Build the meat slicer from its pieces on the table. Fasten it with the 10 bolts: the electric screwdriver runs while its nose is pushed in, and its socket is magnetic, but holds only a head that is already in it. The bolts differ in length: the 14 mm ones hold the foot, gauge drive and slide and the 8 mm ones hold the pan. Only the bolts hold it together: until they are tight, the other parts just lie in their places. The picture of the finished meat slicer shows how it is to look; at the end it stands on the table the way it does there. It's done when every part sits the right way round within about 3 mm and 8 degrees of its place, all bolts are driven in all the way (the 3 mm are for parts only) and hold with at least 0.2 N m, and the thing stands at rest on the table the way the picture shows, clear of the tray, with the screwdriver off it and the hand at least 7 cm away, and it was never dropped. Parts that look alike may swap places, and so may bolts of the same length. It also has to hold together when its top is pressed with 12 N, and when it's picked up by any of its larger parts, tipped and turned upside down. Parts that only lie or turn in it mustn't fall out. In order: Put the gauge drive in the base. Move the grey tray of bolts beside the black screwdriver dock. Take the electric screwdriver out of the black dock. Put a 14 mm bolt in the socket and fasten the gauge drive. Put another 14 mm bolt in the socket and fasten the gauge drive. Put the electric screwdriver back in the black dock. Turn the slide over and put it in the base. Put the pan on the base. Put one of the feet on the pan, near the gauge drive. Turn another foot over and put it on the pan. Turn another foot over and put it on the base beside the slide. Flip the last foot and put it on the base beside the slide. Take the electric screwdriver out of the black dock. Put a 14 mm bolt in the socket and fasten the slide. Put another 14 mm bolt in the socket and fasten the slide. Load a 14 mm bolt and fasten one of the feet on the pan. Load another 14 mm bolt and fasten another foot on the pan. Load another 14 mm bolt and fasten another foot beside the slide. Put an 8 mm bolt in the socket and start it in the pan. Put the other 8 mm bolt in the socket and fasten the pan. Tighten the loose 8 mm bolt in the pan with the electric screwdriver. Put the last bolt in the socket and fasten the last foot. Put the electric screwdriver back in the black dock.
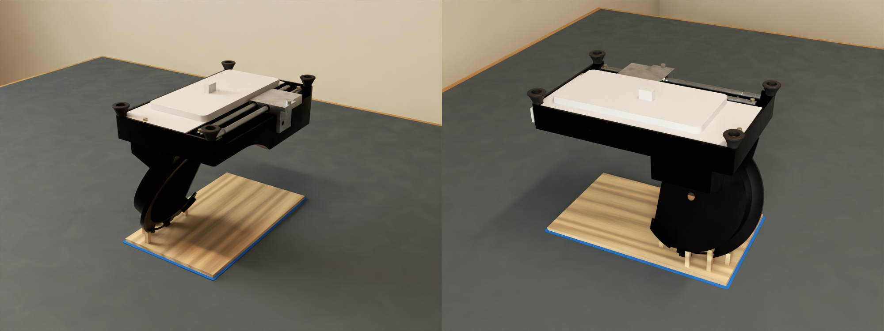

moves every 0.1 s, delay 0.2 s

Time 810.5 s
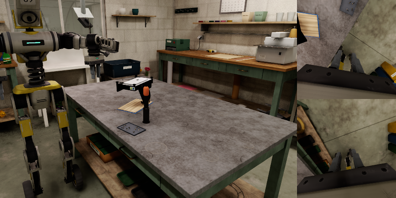C520 R340583467499600500413500451033e271534486 L426580559500600500443500418030e442541628

R502501499 B562500503
B564500503
L500500500500499500500 B565500503
B563501503
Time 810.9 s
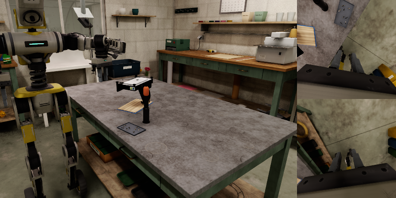C520 R356584447499600501413500450033e287534466 L441581541500600500444500417030e456541609

R500500501500499500500 B559501503
B554500503
R499499501 B547500503
B538500502
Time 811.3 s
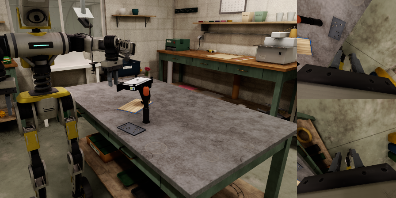C520 R374584425499600501414500449033e305534443 L459581519500600500445500416030e473541588

R498499500 L499499500 B528500501
R498499500500501500500 L499499500500501500500 B517500501
B507500501
R500499502 B501500505
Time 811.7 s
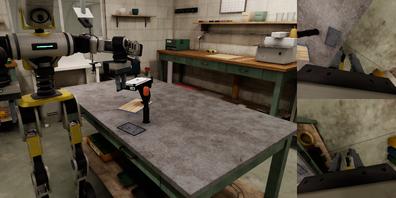C520 R385584411499600501415500448033e316534428 L469581505500600500446500416030e483541575

R504499503499499500500 L501499505500499500500 B499500514
R512500503500497500500 L504500510500497500500 B500500524
R518500504500496500500 L505501515500496500500 B500500534
R520500506500496500500 L505501517500496500500 B501500543
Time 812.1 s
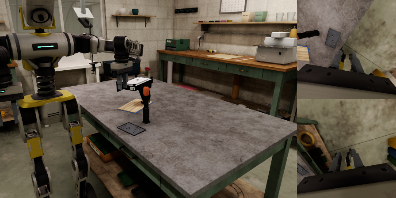C520 R389584411499600501415499447033e320534426 L471580507500600501447500415030e483541576

R519500507500496500500 L504500518500496500500 B501500552
R518500507500496500500 L503500516500496500500 B500500559
R516500507500496499500 L502500515500496500500 B500500565
R513499507499497499500 L500500513500497500500 B500500570
